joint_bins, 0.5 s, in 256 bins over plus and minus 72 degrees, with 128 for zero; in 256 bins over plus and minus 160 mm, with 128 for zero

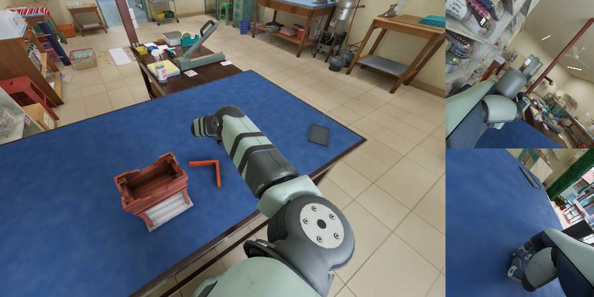R joints 96 25 14 54 67 -32 77, 454 -509 757, 7 -8 -99, -76 -64 0, 0, tips 14 33 90, 16 45 92, 6 37 62, -8 34 55. L joints 146 61 16 83 -36 -28 32, 590 306 1214, 17 -99 3, -99 -17 -1, 0, tips 29 -55 86, 17 -33 56, 5 -32 56, -8 -30 51. Torso joints 684. Base. Head -47 48. Camera 109 -56 1416, 46 -49 -74, -73 -69 0

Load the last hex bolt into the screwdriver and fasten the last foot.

128 128 128 128 128 128 128 0 129 133 126 129 125 126 128 128 124 128 128 125 128 128 128 128 128 128 128 0 128 128 128 128 128 128 128 128 128 128 128 128 128 128 128 128 128 128
